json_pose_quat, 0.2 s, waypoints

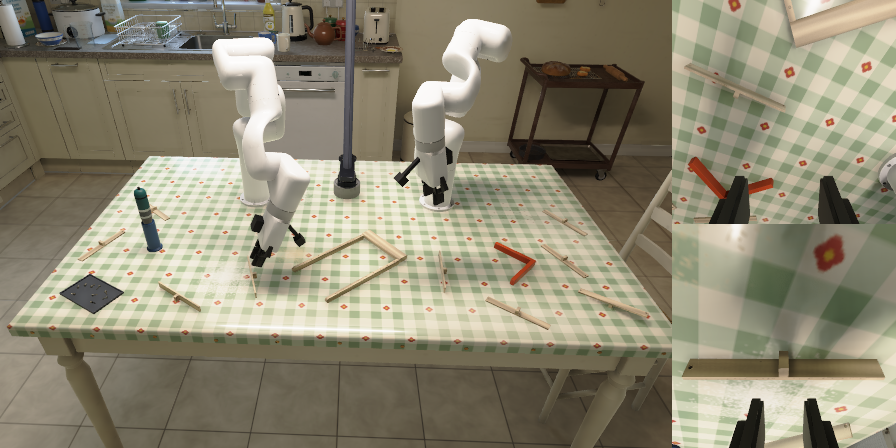R 495 -241 79, 14 -43 -89, 95 31 0, 24. L 393 244 240, -8 19 -98, -92 -40 0, 44. Camera 1507 12 891, -82 -3 -57, -4 100 1
{"right": {"position": [0.495, -0.241, 0.079], "rotation": [0.187, 0.569, 0.788, -0.137], "gripper": 0.024}, "left": {"position": [0.393, 0.244, 0.240], "rotation": [0.056, -0.832, 0.546, 0.084], "gripper": 0.044}}

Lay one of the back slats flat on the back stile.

{"right": {"position": [0.495, -0.242, 0.076], "rotation": [0.191, 0.569, 0.788, -0.137]}, "left": {"position": [0.401, 0.252, 0.226], "rotation": [0.049, -0.901, 0.419, 0.106], "gripper": 0.041}}
